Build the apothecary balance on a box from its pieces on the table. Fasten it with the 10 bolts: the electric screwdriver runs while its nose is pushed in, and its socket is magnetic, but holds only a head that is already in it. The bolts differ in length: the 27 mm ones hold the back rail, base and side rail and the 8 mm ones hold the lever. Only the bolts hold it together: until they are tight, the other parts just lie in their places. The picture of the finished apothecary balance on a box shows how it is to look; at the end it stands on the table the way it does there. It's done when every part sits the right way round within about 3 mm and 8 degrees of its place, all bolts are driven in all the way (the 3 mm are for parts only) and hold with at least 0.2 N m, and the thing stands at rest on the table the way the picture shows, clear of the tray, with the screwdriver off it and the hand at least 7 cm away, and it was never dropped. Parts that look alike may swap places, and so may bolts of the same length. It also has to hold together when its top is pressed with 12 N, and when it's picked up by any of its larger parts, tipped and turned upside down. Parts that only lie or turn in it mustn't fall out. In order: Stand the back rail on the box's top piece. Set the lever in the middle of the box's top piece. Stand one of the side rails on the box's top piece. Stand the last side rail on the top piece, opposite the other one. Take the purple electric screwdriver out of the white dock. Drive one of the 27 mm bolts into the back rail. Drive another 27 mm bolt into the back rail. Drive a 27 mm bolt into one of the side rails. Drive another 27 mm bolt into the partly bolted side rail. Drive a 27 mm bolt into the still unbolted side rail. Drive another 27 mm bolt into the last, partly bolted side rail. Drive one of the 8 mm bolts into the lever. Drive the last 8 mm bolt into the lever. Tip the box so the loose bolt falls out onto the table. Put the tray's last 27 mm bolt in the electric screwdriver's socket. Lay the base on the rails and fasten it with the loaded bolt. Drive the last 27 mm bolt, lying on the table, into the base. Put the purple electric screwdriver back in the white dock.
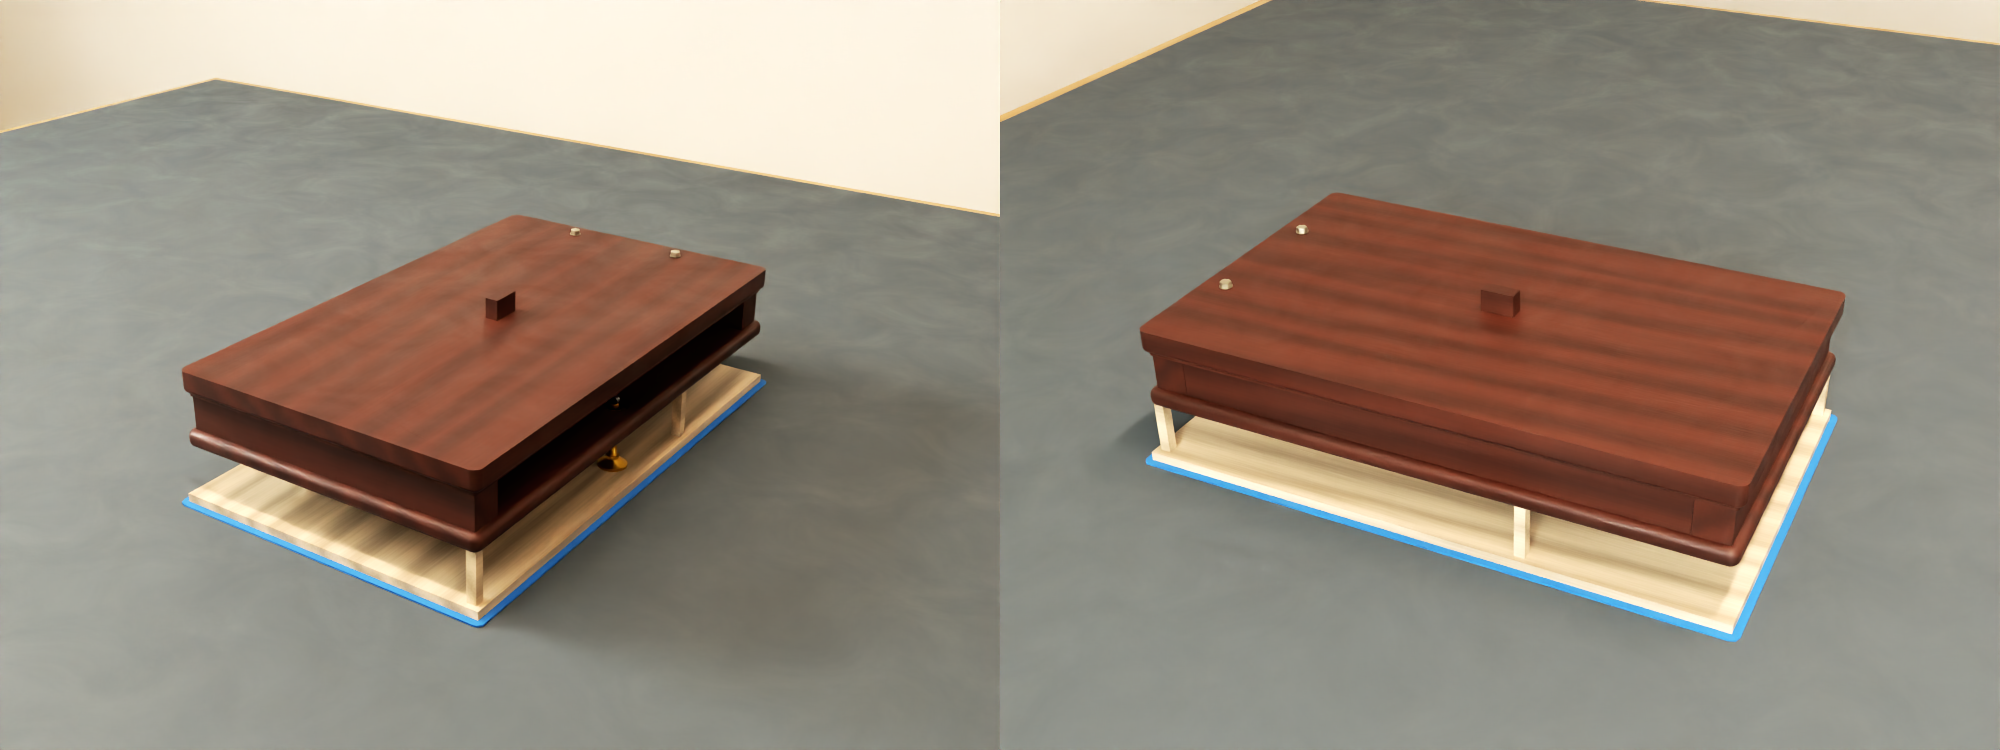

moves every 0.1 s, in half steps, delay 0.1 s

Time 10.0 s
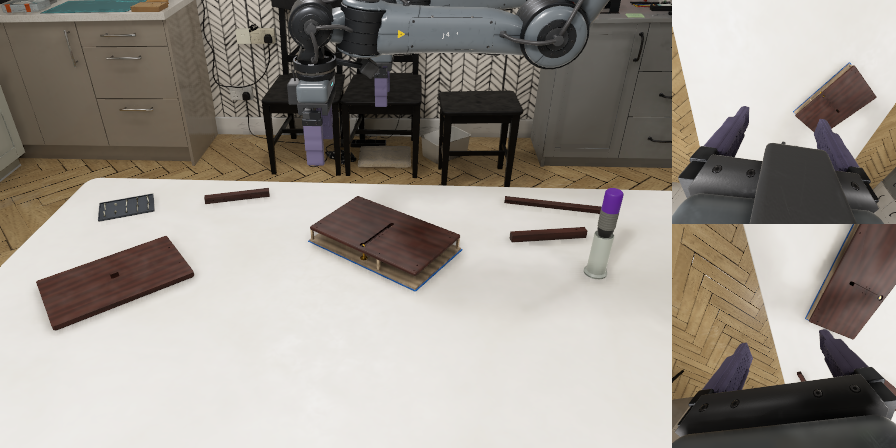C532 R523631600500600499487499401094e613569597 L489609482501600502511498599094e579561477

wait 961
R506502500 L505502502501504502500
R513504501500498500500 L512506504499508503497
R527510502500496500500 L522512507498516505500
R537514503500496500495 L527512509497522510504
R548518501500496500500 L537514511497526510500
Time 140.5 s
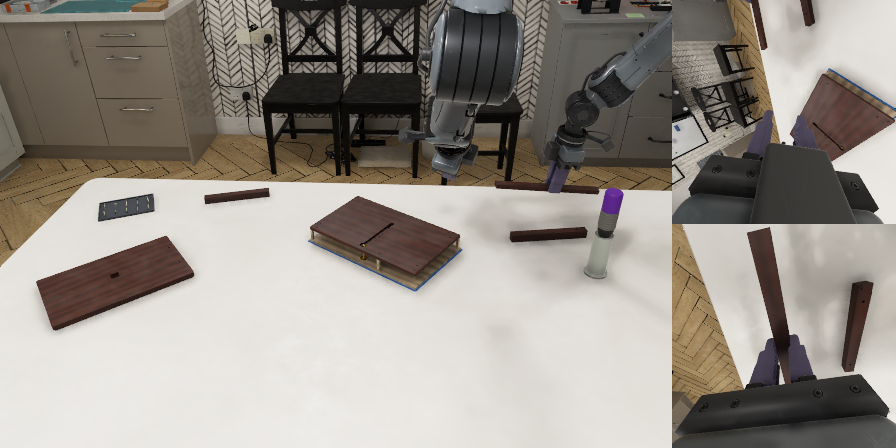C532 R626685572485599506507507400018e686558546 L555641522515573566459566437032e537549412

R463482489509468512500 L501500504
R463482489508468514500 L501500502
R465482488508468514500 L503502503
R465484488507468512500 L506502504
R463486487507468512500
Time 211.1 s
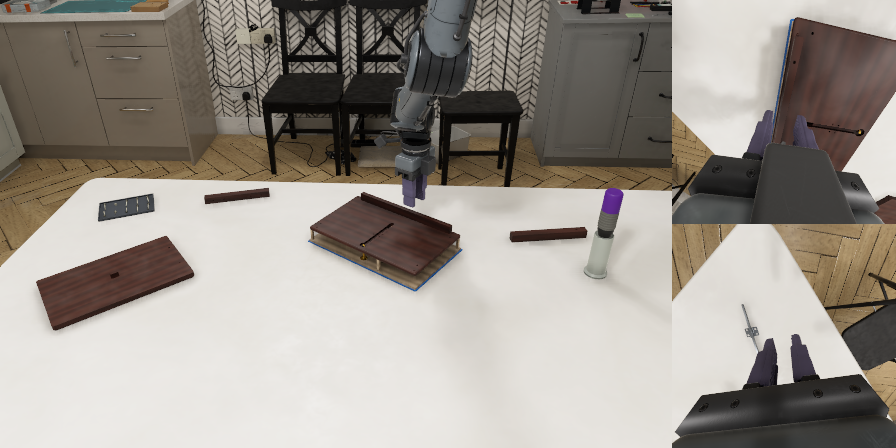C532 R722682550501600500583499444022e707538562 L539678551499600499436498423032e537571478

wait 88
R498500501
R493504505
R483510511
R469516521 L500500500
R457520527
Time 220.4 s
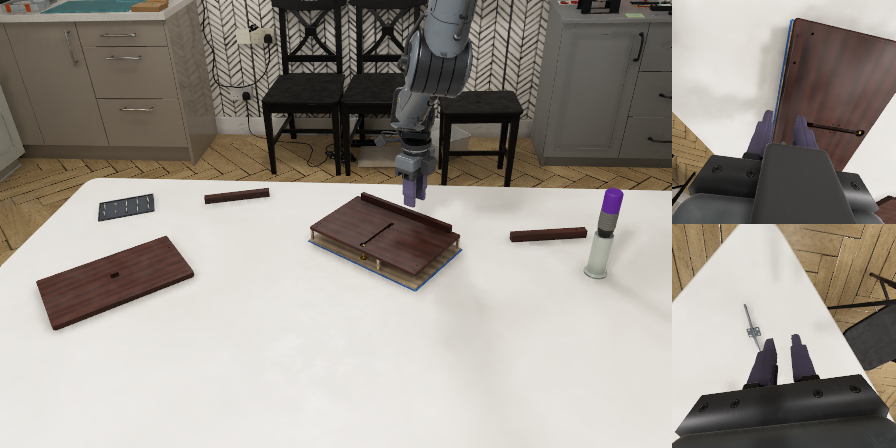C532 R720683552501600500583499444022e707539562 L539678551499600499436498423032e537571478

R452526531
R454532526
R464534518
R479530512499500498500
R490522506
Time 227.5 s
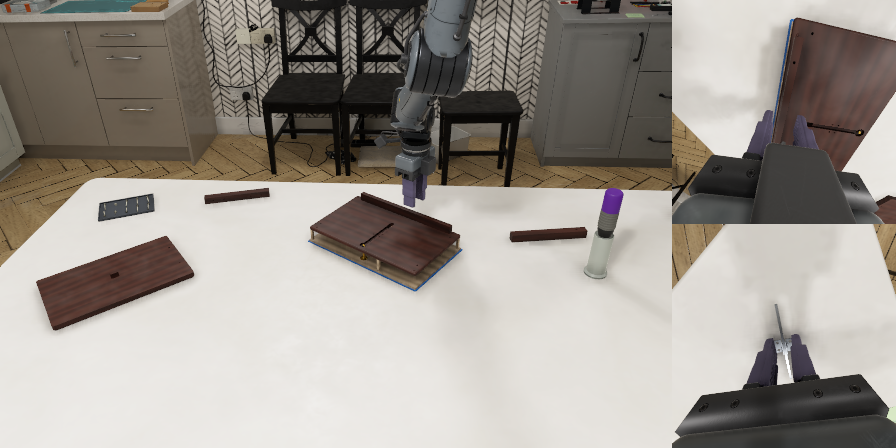C532 R708701560501600500583499444022e687558560 L539678551499600499436498423032e537571478

R500500500500500500500
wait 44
R500500500500500500477
hold
hold
hold
hold
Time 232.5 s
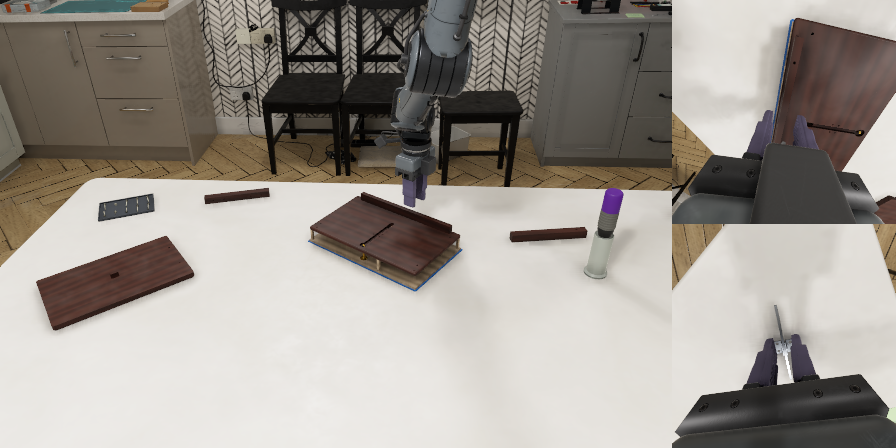C532 R708701560501600500582499443022e687558560 L539678551499600499436498423032e537571478

hold
hold
hold
R499500498
R498496501
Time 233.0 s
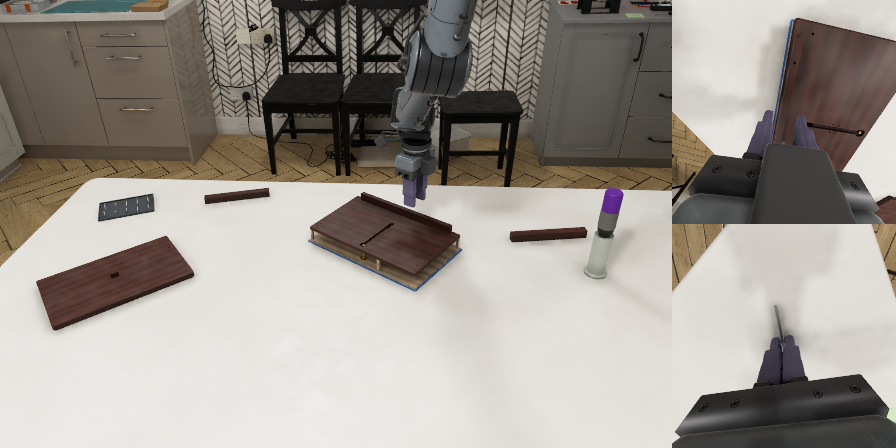C532 R708701560501600500582499443007e687558560 L539678551499600499436498423032e537571478

R498488501
R501476502
R499466503500498500500
R489460504500494500500
R476460509501488502500
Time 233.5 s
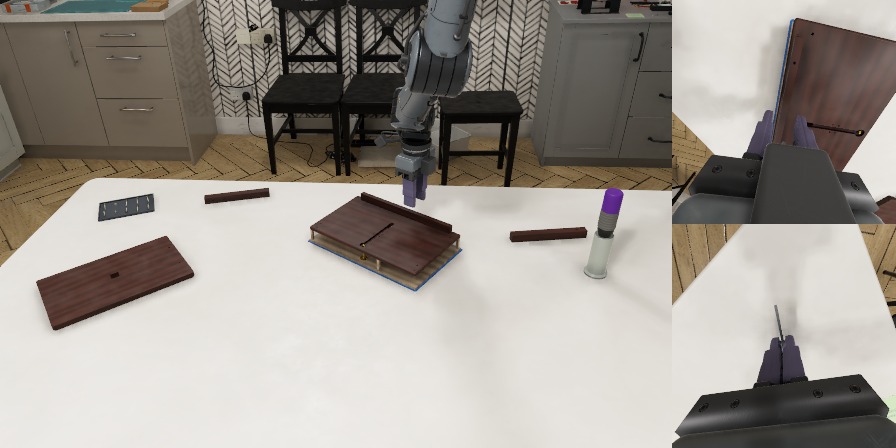C532 R707695560502600500583498444007e695551563 L539678551499600499436498423032e537571478

R463466516499480503500
R451476523498474501500
R440484528500468500500
R434490528500466500500
R435490527500466500500
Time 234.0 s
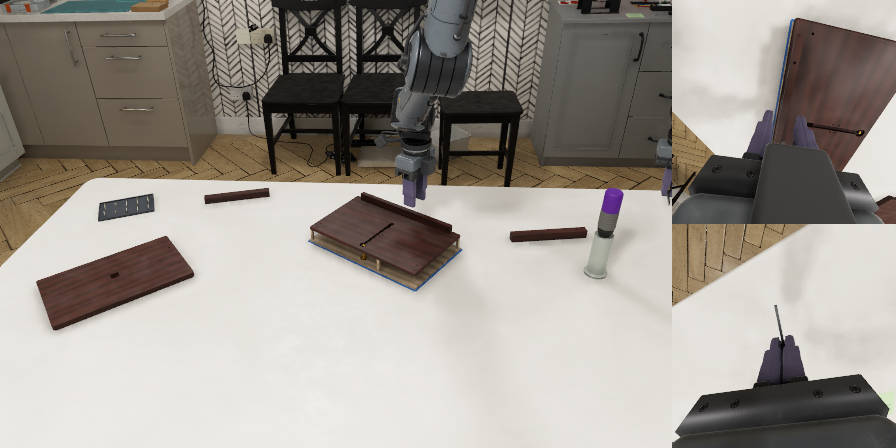C532 R695688566501600500594499466007e702543573 L539678551499600499436498423032e537571478

R435490532500466500500
R435492532500464500500
R433494532500464500500
R432492531498466501500
R434490530498466501500
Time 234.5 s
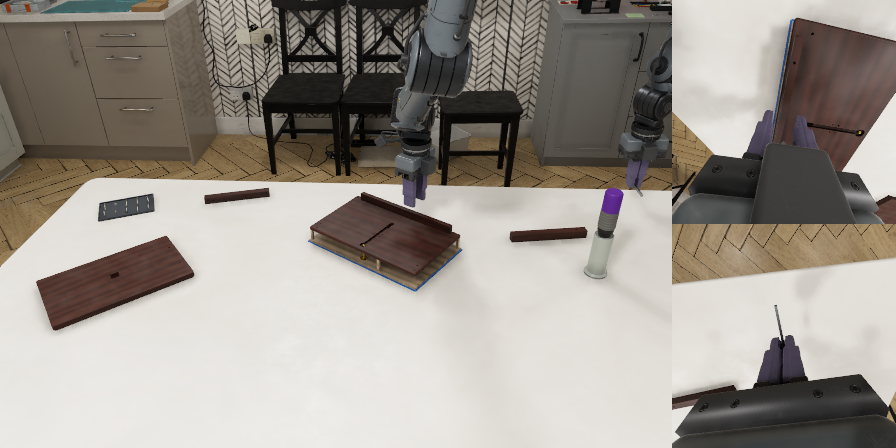C532 R676685574501600500600499499007e698542582 L539678551499600499436498423032e537571478

R433490532500464500500
R432490531501464502500
R429488528500466500500
R432486529500466500500
R432488529500466500500
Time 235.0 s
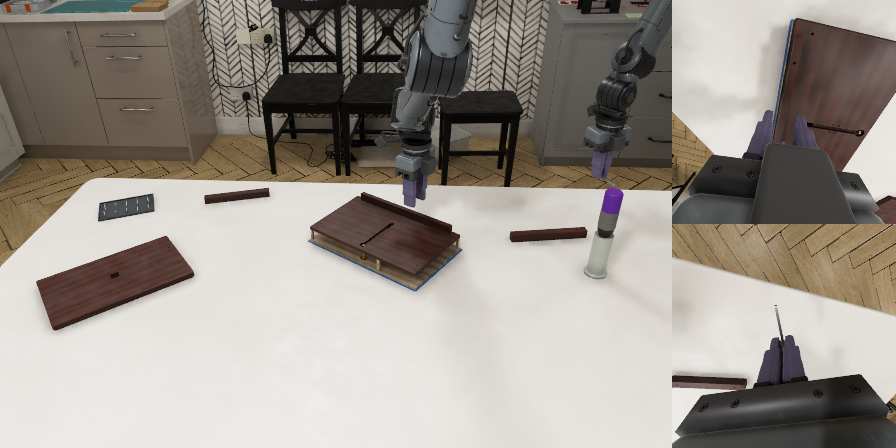C532 R657682582501600501595499532007e693544590 L539678551499600499436498423032e537571478

R434488530500466500500
R432490531500464500500
R432492531500464500500
R434494530498466501500
R439494530500468500500
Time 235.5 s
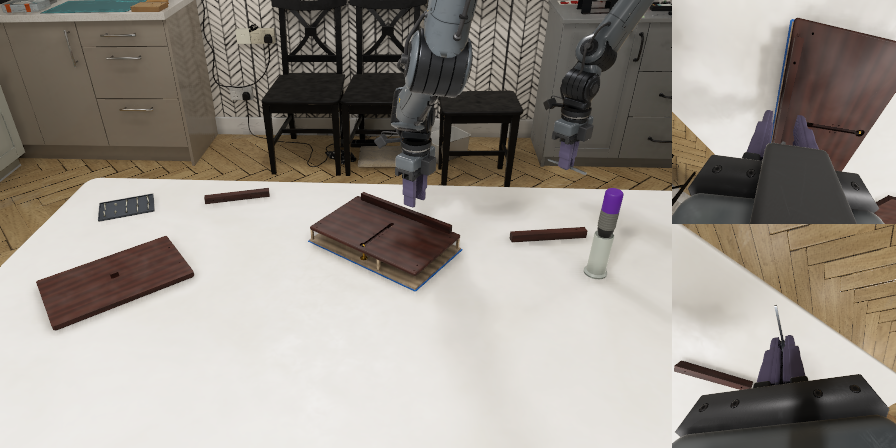C532 R639679590501600501578499562007e685546597 L539678551499600499436498423032e537571478

R446492527500470500500
R457492521500476500500
R470492516500484500500
R480494510500490500500
hold
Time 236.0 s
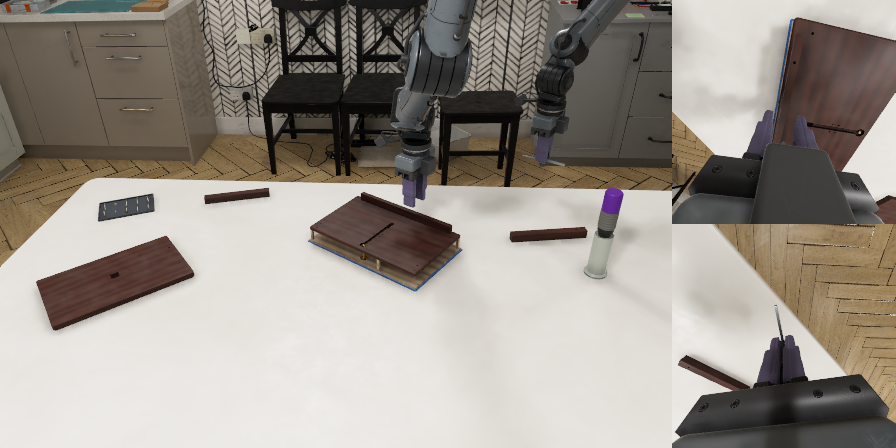C532 R627677596500600501562499578007e677548601 L539678551499600499436498423032e537571478

hold
hold
hold
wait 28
B500500501
B500500506
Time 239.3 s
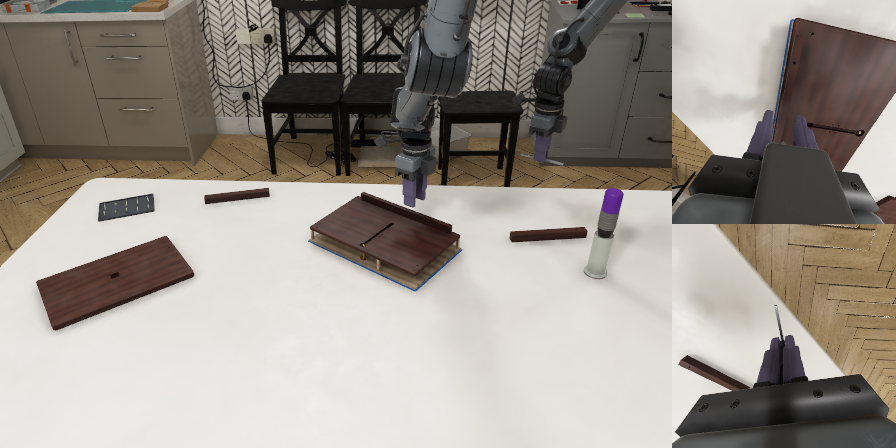C532 R626677597500600501562499579007e677548602 L539678551499600499436498423032e537571478

B500500512
B499500519
B499500526
R500500500 B499499533
B499499539
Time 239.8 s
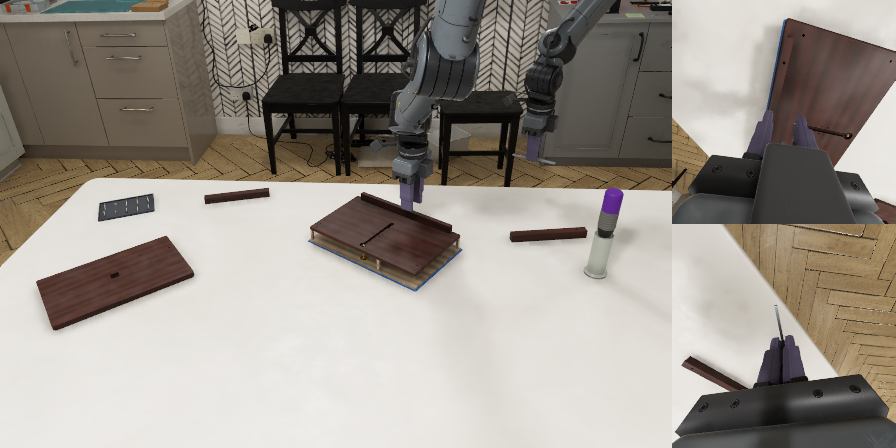C532 R620677598500600501556499583007e671548606 L536678546499600499442498419032e539571474

B499500544
B499500550
B499499555
B499499560
B499499565
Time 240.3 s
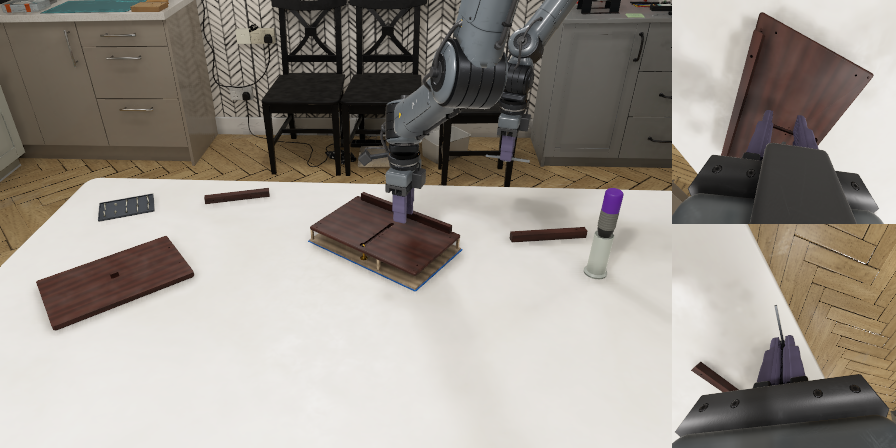C532 R603677600500600501539499592007e653548616 L530678533499600499458498409032e546571463

B498499569
B498499572
B498499575
B499499578
B499499580
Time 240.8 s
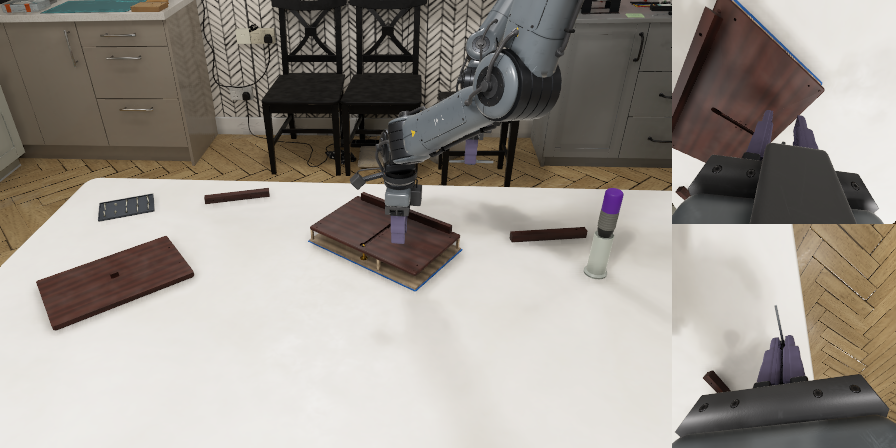C532 R578677596500600501513499599007e622548626 L526678512500600499485499401032e561571449

B498499582
B498500582
B498500582
B498499582
B498499581
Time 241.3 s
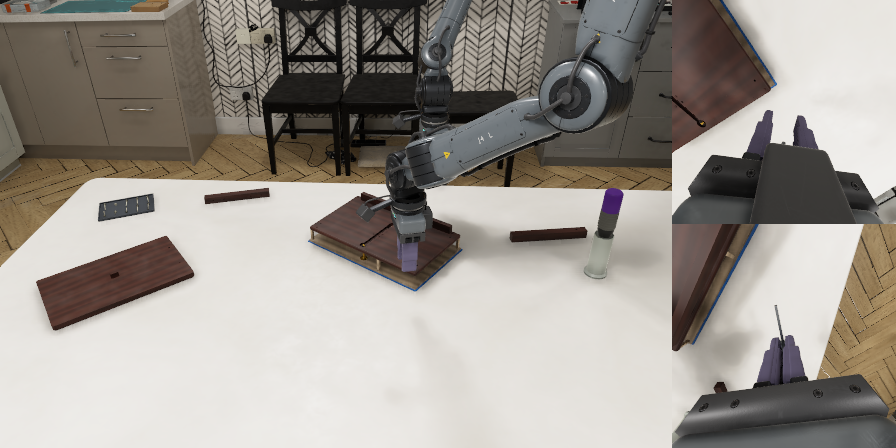C532 R552677583499600501481499598007e585548625 L529678487500600498517498401032e581571439

B498499580
B498499578
B498499575
B499499573
B499499569
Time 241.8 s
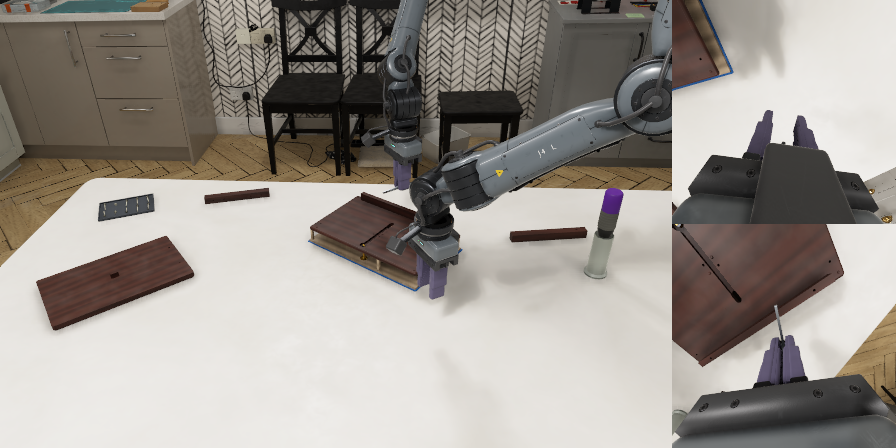C532 R532677565499600501452499588007e550548614 L539678466501600499545499411032e603571435

B499499565
B498499560
B498500556
B499500550
B499499545
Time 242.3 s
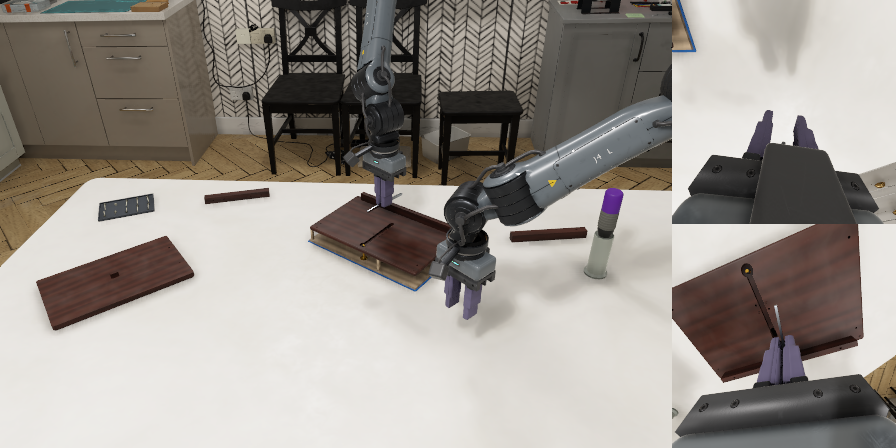C532 R521677546499600501433499574007e526548598 L551678452501600499565499424032e621571438

B499499539
B499500532
B500500526
B500500520
B500500513
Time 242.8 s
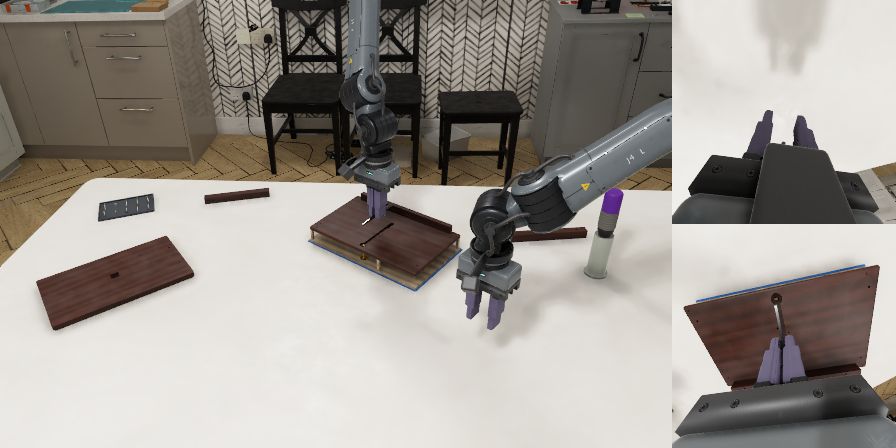C532 R516677535499600500424499565007e514548586 L558678446501600499574498433032e631571441

B500500506
hold
hold
hold
hold
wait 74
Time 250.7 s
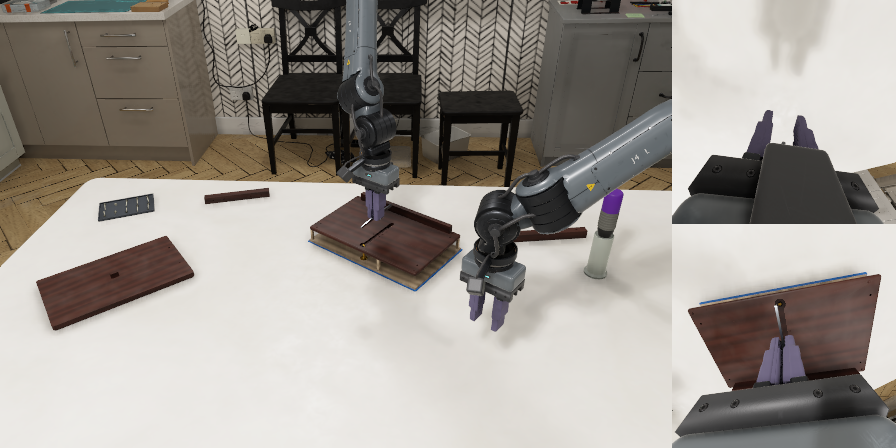C532 R516677533499600500423499564007e512548584 L559678445501600499575498434032e632571441

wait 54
R501504502
R503512503
R504524505
R504534505498500501500
R502538506
R502534506
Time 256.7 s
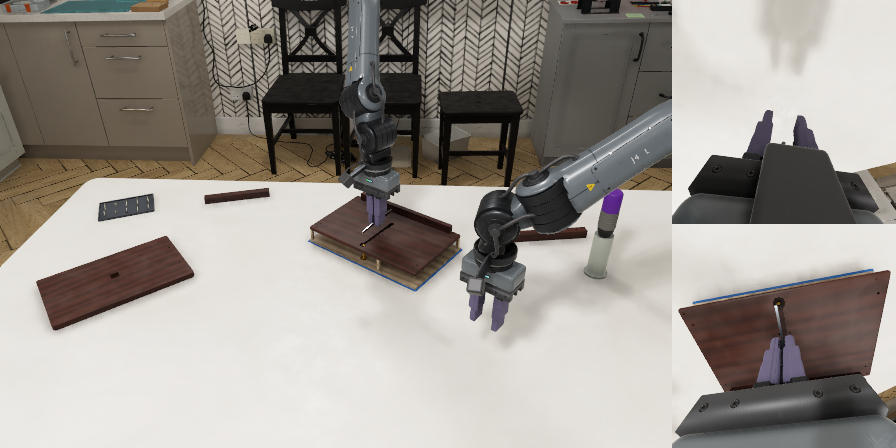C532 R516682534499600500423499564007e514551582 L559678445501600499575498434032e632571441

R501526502
R500518500
R500510500
hold
hold
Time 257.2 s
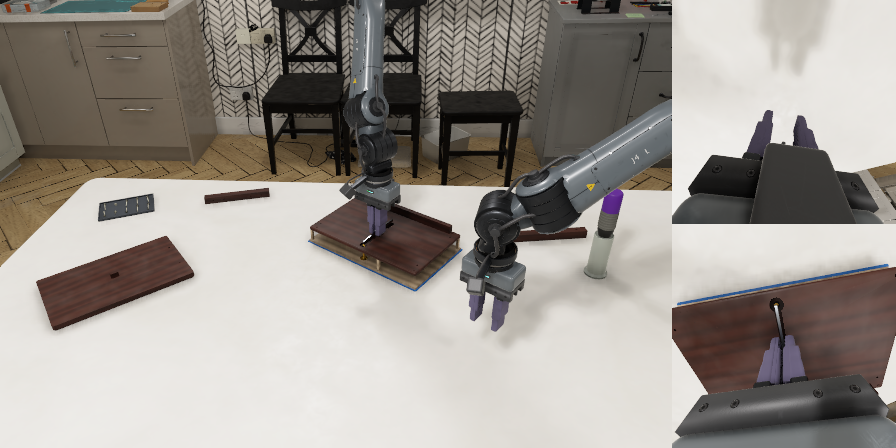C532 R517689535499600500423499564007e516554578 L559678445501600499575498434032e632571441

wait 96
R500502500
R500504500
R500506500
R500506500
R500506500
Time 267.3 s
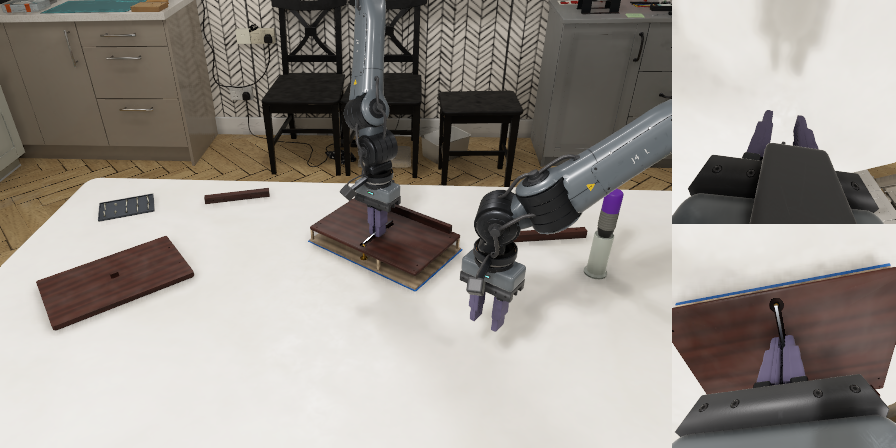C532 R517690535498600500423499564007e517555577 L559678445501600499575498434032e632571441

R500506500
hold
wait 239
R500506500498500501515
R500506500498500501511
hold
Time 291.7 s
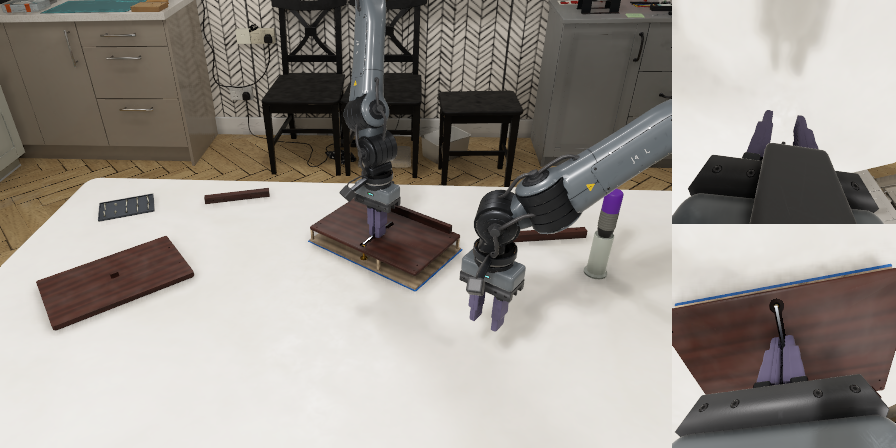C532 R517690535498600499423499563007e517555577 L559678445501600499575498434032e632571441

hold
R505504496 L504498499
R505498496 L510492503500498504500
R501486497500502500500 L516484509501498508504
R499470498 L527472515501496514500
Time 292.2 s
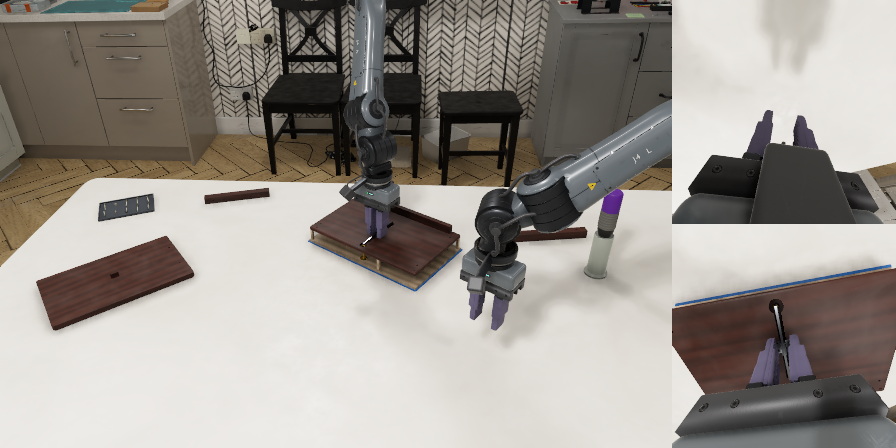C532 R516690535498600499423499563018e517555577 L560677445500600499576499435032e635572441

R494462496500504500503 L531460520502494521500
R495464482500510500500 L542448525502492527500
R491470467500516500508 L547440527503490531500
R486482452499524498500 L551438532503490531500e616468489
R481494441502530499506 L548436535502490532500
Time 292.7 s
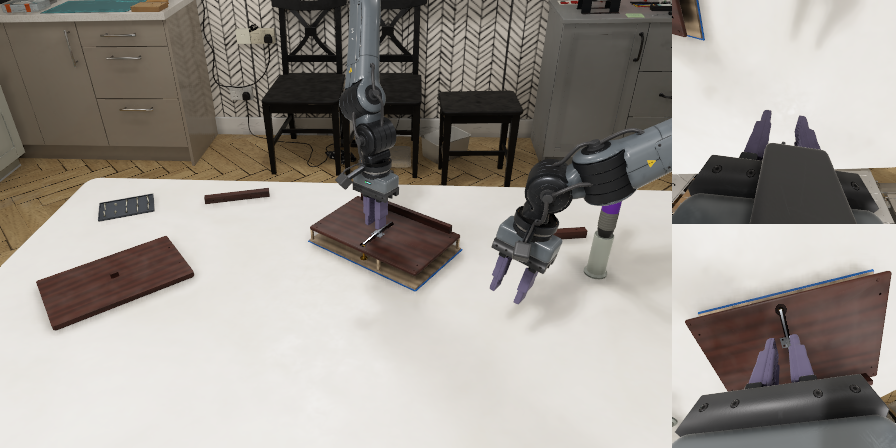C532 R515681531498600499428499569026e514551581 L570665451479598500578517440036e661569439

R481500434502532499500 L549434532502490533500
R479504429500534500505 L550432528502490533500
R477504430500536500500 L546432531502490532504e584452502
R476504432500534500504 L543434535502492532500
R479502441502530499500 L542442531503492529500
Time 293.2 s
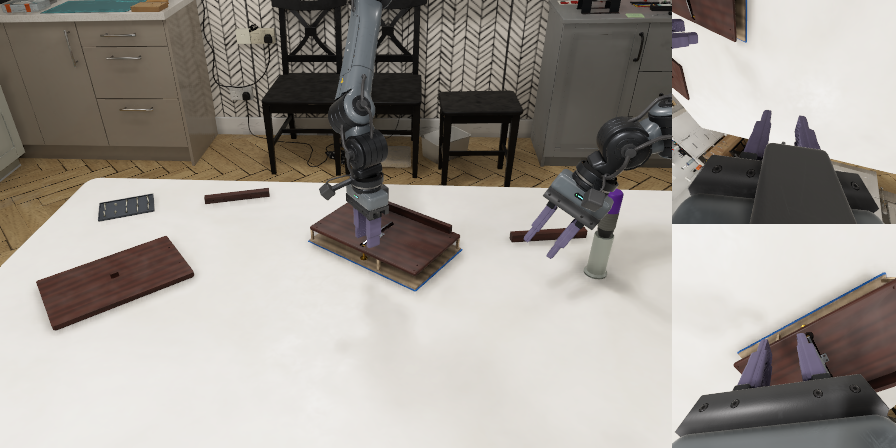C532 R509681512499600500453500588037e516558570 L583646459451587499575541448036e687557436

R485502450502526499500 L536452520501492523500
R490502463500518500500 L523466515500494517500
R494500479500512500500 L514480509500496511500
R496500491 L505492502500498506500
R500500496500500500504
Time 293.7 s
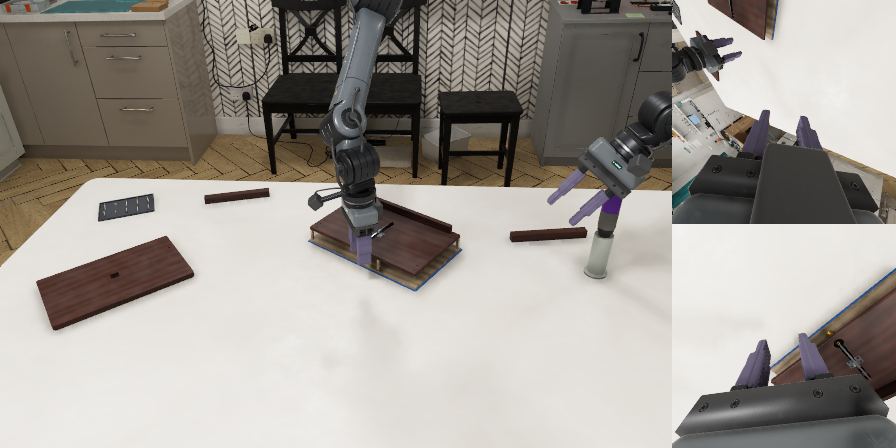C532 R505681500500600501473499596041e518562560 L592635465436576497568555453040e699548437

L500500500500500500503
hold
R501500502500500500497
hold
L500500500500500500503
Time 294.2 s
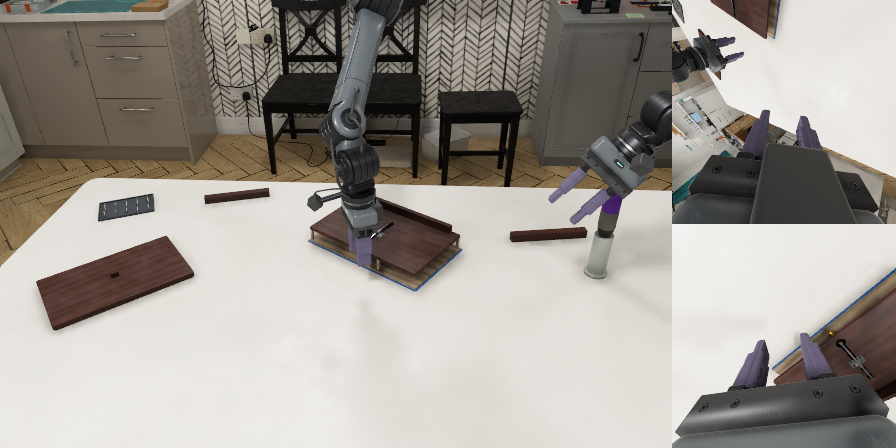C532 R505681500500600501473499596045e518562559 L592634465435576496568556453040e699548437

L500500500500500500495
hold
hold
hold
hold
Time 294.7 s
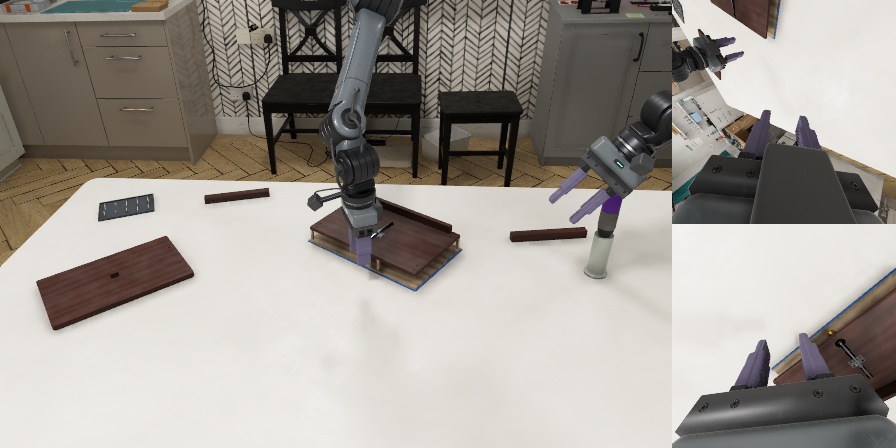C532 R505681500500600501473499596042e518562559 L592634465435576496568556453038e699548437

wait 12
B500499500
B502494499
B504485498
B506476497
B508467495
B510460494
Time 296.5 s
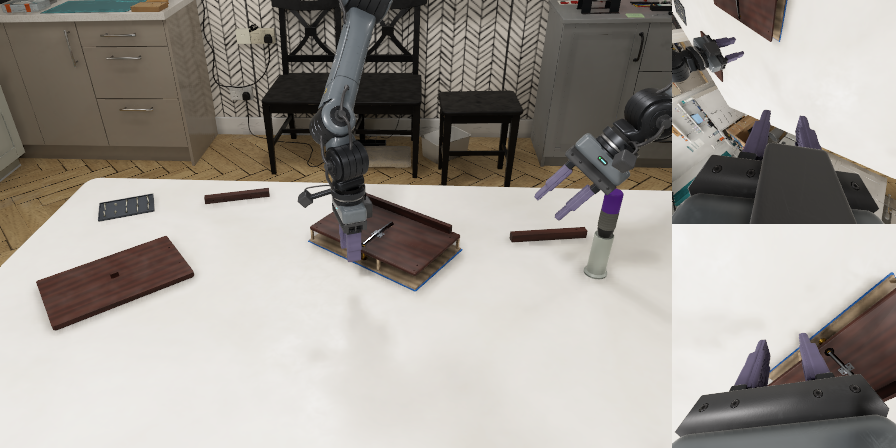C532 R499681505500600501474499597042e513562563 L585634469435576497568556452038e693548439

B511453493
R498500501 B513447493
B514442492
B515439491
B516436491
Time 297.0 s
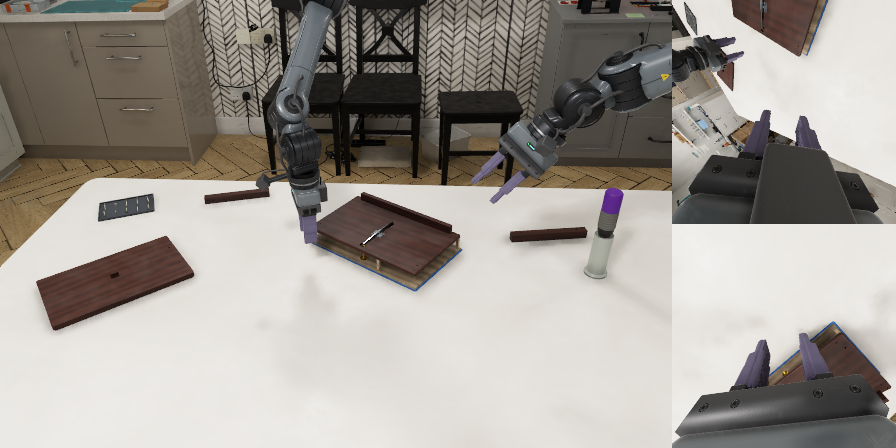C532 R474681525500600501477499597042e492562581 L559634486435576499566556450038e668548453

B516435491
B516434491
B516435491
B515437491
B514440491
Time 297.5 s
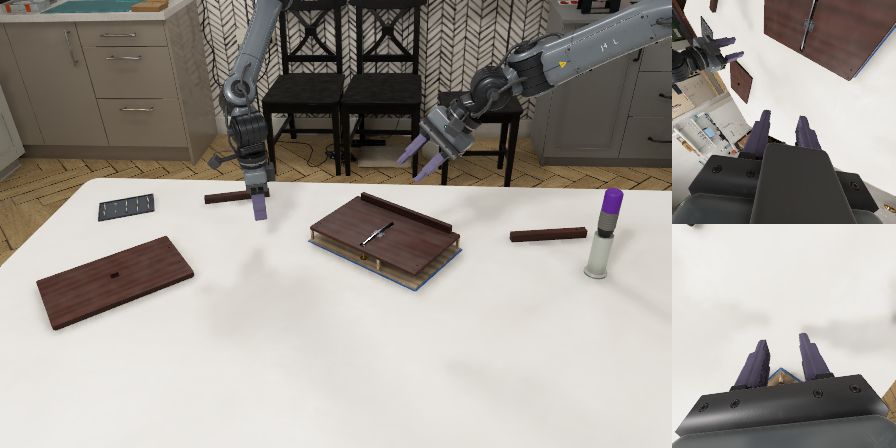C532 R443681550500600501480499598042e463562606 L527634509435576501564556448038e635548471

B514445492
B513450493
B511456494
B509463495
B507471496
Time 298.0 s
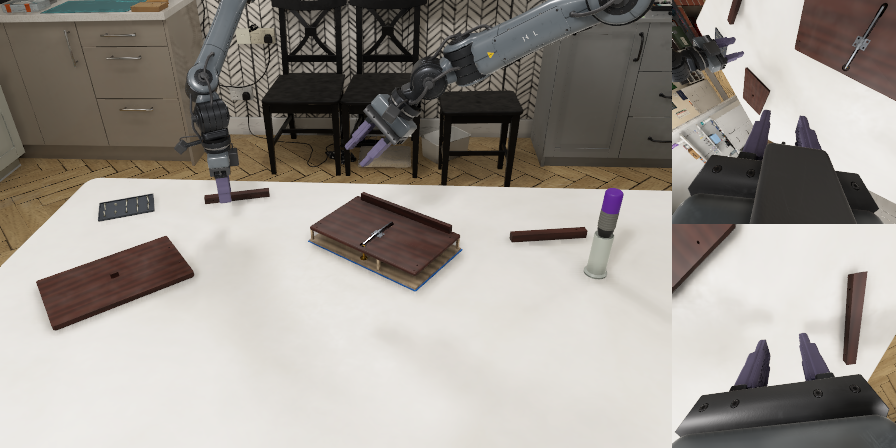C532 R420681571500600501483499599042e441562627 L503634528435576503563556446038e609548487

B505479497
B503488498
hold
hold
hold
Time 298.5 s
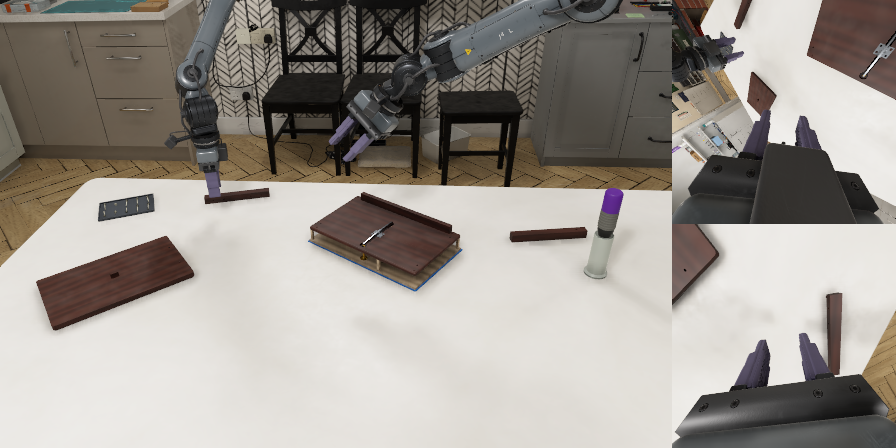C532 R414681577500600501484499599042e433562634 L496634533435576503563556446038e600548493

hold
hold
hold
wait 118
R501502508
R503506518
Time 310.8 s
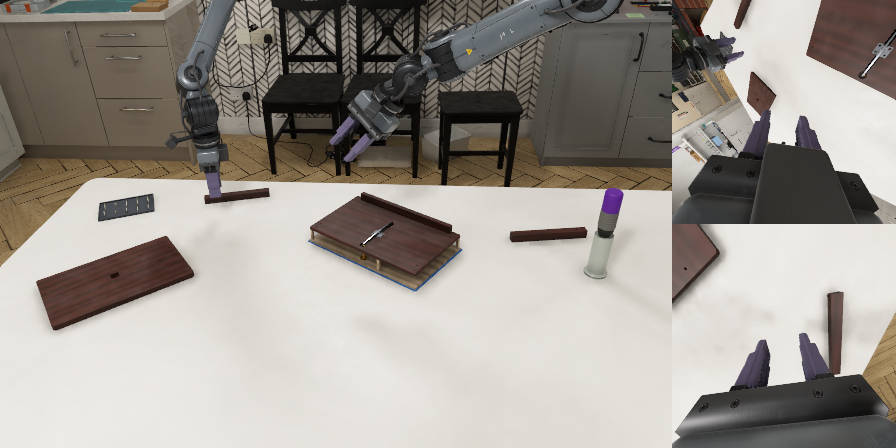C532 R415681577500600501484499599042e433562634 L497634533435576503563556446038e600548493

R505510535
R507512545
R508514559
R508518570
R507524568
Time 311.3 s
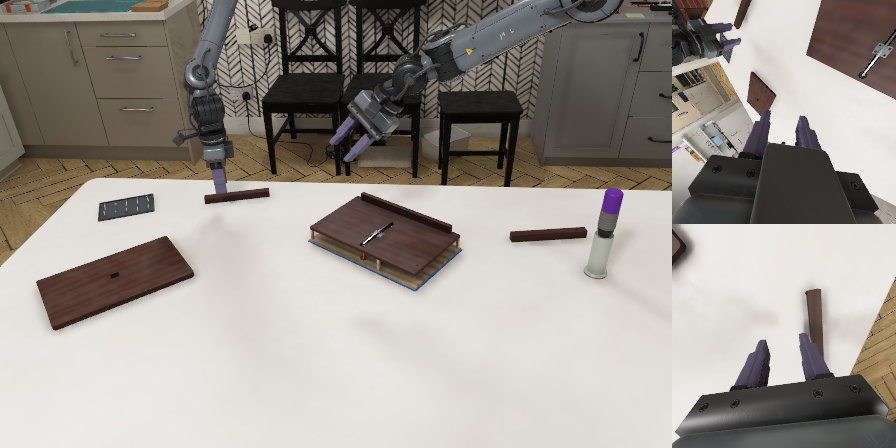C532 R416685589500600501484499599042e434560640 L497634533435576504562556446038e600548493

R507528555
R503528540
R502526527
R501522514
R501516504
